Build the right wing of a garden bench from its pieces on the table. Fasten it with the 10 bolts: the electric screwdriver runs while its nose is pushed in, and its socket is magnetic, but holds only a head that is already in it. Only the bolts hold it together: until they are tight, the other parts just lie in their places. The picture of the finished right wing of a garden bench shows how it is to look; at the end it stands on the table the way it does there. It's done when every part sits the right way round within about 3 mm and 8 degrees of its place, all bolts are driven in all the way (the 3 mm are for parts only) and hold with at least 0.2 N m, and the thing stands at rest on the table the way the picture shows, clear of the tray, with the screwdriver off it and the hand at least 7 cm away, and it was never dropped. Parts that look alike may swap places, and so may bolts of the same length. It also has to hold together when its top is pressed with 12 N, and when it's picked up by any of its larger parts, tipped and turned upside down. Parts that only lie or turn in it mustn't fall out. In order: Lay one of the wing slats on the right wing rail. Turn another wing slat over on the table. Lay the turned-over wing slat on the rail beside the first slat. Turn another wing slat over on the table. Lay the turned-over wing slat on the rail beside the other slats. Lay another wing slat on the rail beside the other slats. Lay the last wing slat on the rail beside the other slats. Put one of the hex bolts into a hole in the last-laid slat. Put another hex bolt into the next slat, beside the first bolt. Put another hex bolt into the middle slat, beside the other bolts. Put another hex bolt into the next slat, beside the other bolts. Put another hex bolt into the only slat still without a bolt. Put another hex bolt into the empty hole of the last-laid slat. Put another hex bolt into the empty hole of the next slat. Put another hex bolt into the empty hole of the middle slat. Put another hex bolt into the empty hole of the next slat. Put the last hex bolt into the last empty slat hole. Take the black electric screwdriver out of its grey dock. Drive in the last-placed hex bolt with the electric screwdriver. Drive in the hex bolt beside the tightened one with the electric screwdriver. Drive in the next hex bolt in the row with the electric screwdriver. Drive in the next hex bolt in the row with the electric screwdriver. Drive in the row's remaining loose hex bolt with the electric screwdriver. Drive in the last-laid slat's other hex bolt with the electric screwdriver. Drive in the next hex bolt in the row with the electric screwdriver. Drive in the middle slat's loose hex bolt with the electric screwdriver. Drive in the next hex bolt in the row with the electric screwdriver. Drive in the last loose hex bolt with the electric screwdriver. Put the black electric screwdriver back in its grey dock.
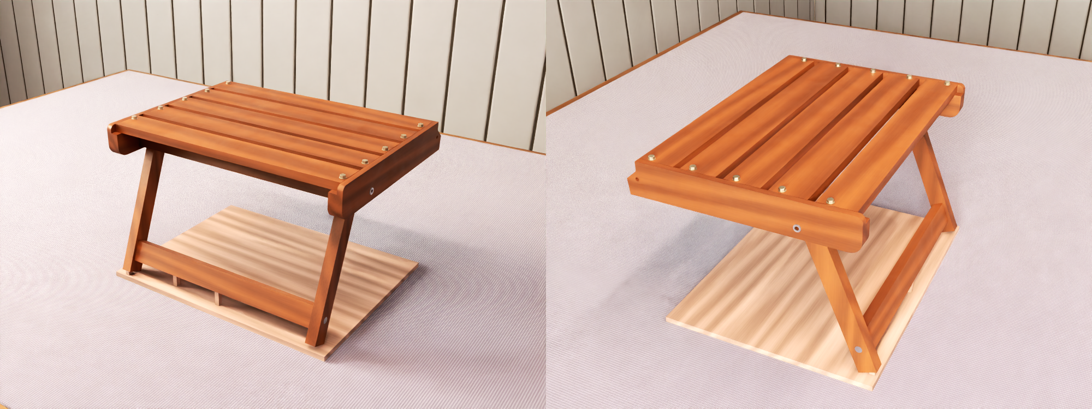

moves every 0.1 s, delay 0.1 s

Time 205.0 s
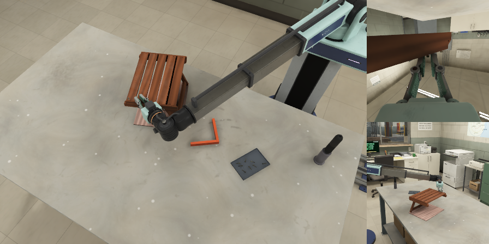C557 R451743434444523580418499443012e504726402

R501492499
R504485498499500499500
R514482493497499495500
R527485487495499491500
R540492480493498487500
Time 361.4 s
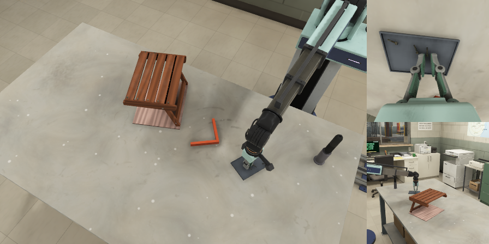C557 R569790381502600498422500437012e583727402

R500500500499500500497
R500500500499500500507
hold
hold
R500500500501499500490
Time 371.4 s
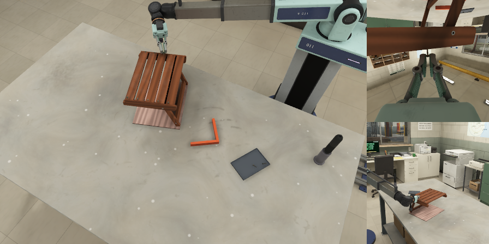C557 R473740508518523405598500519006e488723557

R500503499
R500503500
hold
hold
hold
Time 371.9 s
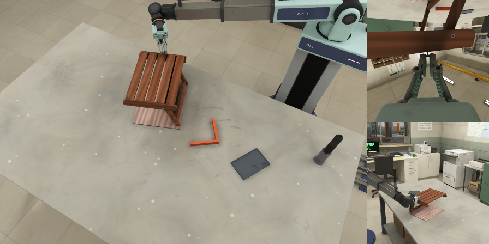C557 R473742508518523405598500519006e488724557

hold
hold
hold
hold
hold
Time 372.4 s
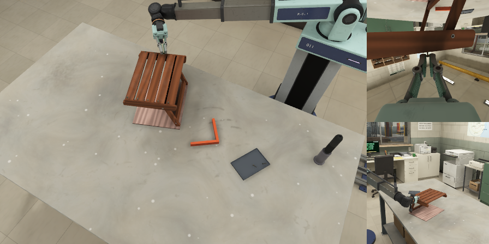C557 R473742508518523405598500519006e488724557

hold
R500500499500500500515
R500500499500500500506
hold
hold
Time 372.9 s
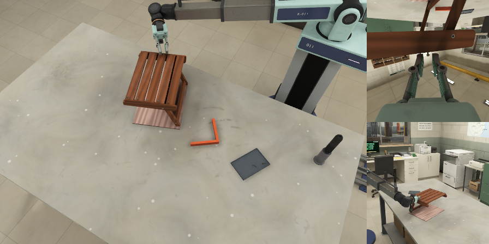C557 R473742508518524405598500519022e488724557

hold
hold
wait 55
R500495500
R501487499500500501500
R506481493501498507500
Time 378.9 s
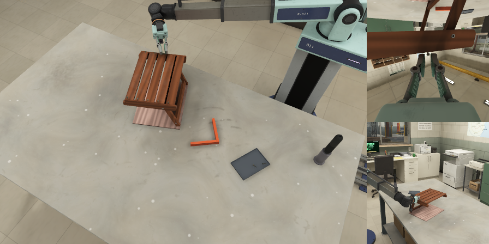C557 R473741508518524405598500519012e488724557

R514480483502495515500
R523484473503492524500
R530489466504490529500
R533493462504489532500
R533495462505488533500
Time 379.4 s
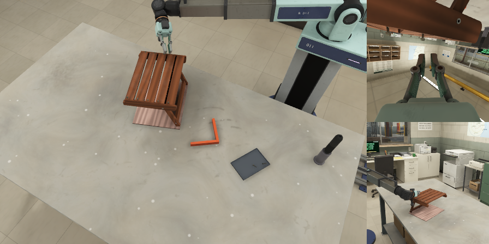C557 R480734499519532407593524527012e495713548

R533499461505486533500
R534502461505484533500
R534504461505483532500
R534505463505482531500
R533507463505482530500
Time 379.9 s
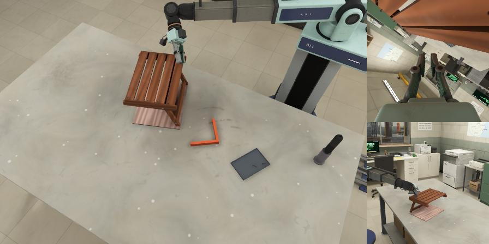C557 R495734481518548414562562547012e511704529

R532509463505481530500
R531510462505479529500
R530512462505478529500
R530513462506477528500
R531515462506477527500
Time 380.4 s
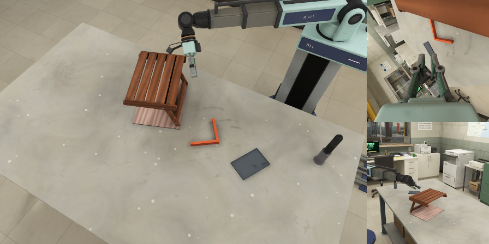C557 R510738464516563424512576564012e526701509

R531516462506476526500
R530517462506475525500
R529518463506474524500
R528519463506474523500
R528519463507473522500
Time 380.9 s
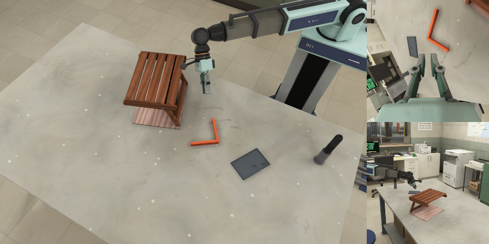C557 R524745447514575436457563565012e541701489

R528519463507472521500
R528519463507471521500
R529520463507471520500
R529520463507471518500
R529519463508470517500
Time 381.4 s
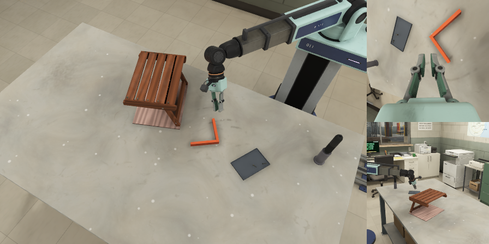C557 R537754430511586450416535542012e553704468

R528519463508469516500
R528520463508468515500
R528521463508468514500
R528522463508468513500
R529521463509467512500
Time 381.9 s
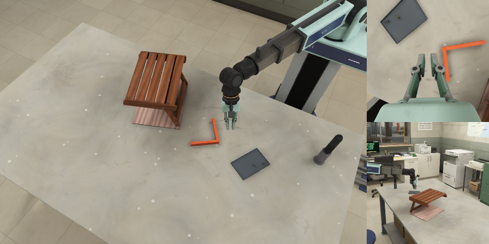C557 R550764413508594466400508498012e566708446

R529521462509467510500
R529521463509467509500
R529521464509467508500
R529521466509467507500
R528522466509467505500
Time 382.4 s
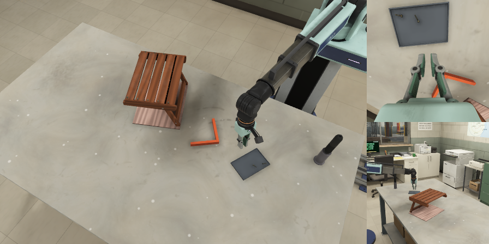C557 R562773398506598481411496454012e578714423

R525523469509471504500
R521524474507476503500
R515521482505484502500
R509519491502491500500
R503513497501496500500
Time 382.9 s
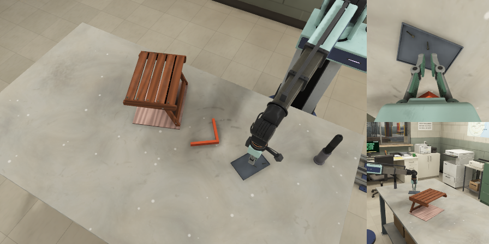C557 R574784383503600497443499418012e587722404

R501507499
hold
hold
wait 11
R500501500
R500503500500502500500
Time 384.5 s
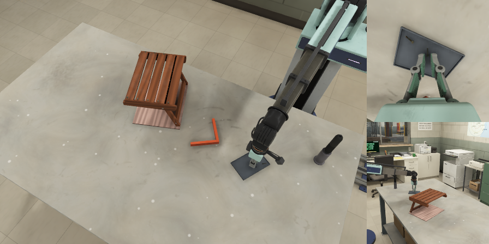C557 R575787382503600498446500416012e588725403

R500505500
R500507500500502500500
R500507500
R500505500500501500500
hold
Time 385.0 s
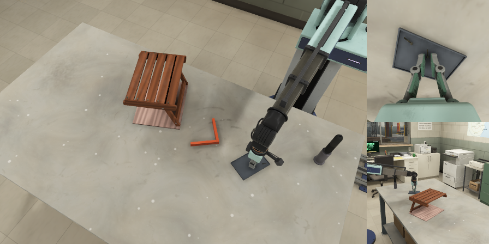C557 R575789382503600498444500417012e588727403

hold
R500500501500500500497
hold
R500500500500500500488
hold
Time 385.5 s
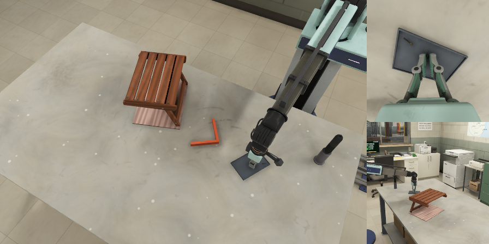C557 R575790383503600498443500418007e588728403

hold
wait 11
R500498500
R500491501
R497482505500500501500
R488473515501498505500
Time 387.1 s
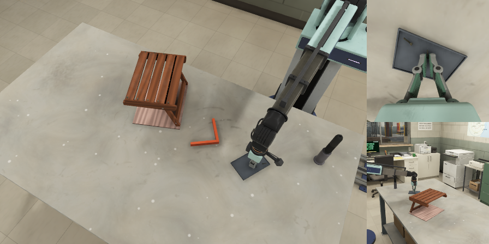C557 R575789382503600498443500418006e588727403

R479468527502497509500
R471468538503496512500
R466470545503496514500
R465472548504495516500
R466474550504495517500
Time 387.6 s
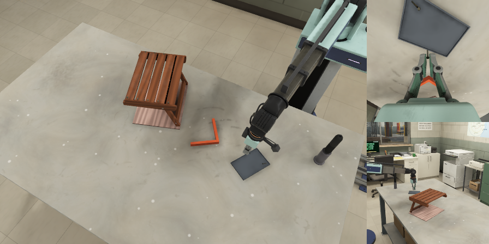C557 R565776395489599500447495415006e587716413

R467474551505495517500
R466473551505496517500
R465473551506496516500
R465473550506496516500
R465473550506495516500
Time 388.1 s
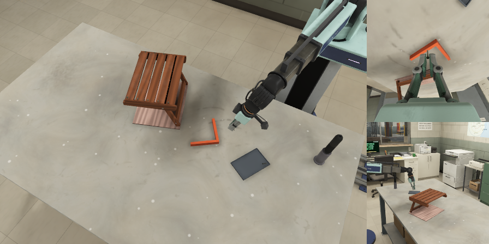C557 R550764418465593505456488411006e587708432

R465473550506495517500
R466473550506496517500
R467473550506496516500
R467473549506496516500
R466474550507497516500
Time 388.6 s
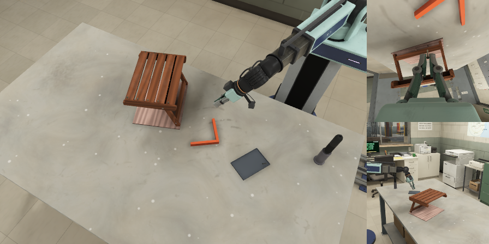C557 R534752440442581510465486407006e586704450

R465475550507497517500
R464477550507497517500
R463479551507497516500
R462481552508497516500
R461483552508497516500
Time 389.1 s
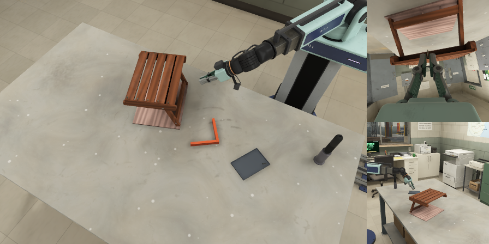C557 R518741463424563514473488404006e583703468

R461486552508497516500
R461489552508498516500
R460492551508498516500
R461495548507499515500
R463499544507499514500
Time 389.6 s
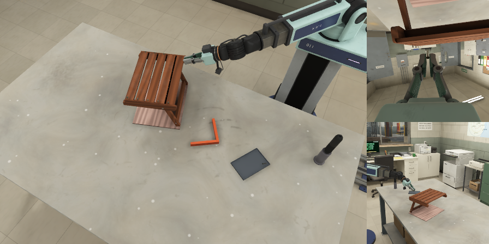C557 R500735487410541517479495402006e575708486

R470505535506499511500
R477511526504499509500
R487513515
R494513508501500502500
R499508503
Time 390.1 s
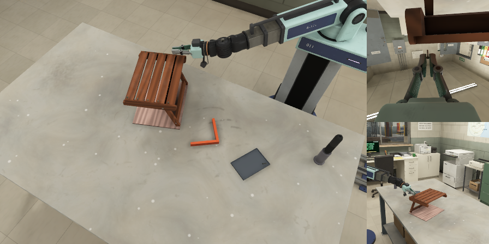C557 R487737502405524518481499402006e566718497

hold
hold
hold
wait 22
R500501500
R500504500
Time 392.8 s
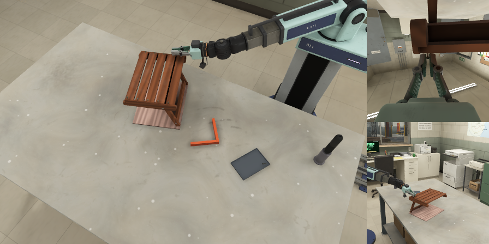C557 R487739503405524519481500402006e565720498

R499506500
R499505501
R500504501
R500503501
hold
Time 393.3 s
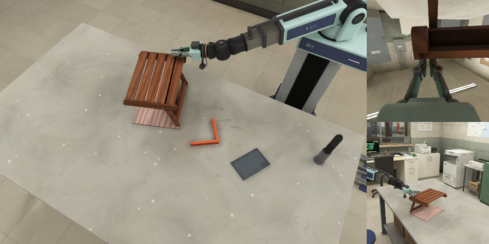C557 R487741503405524519481500402006e565721498

R500502500
R500502500
R500502500
R500502500
R500503500
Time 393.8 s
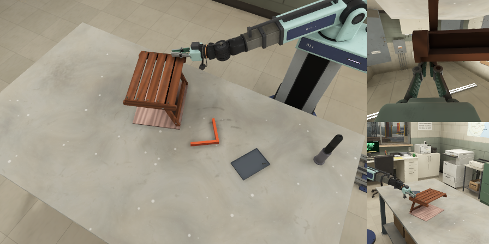C557 R487742503405524519481500402006e565722498

R500503500
hold
hold
hold
hold
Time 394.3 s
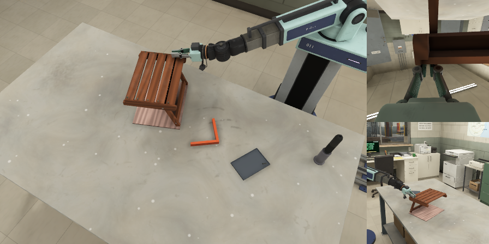C557 R487743503405524519481500402006e565723498

hold
hold
hold
hold
hold
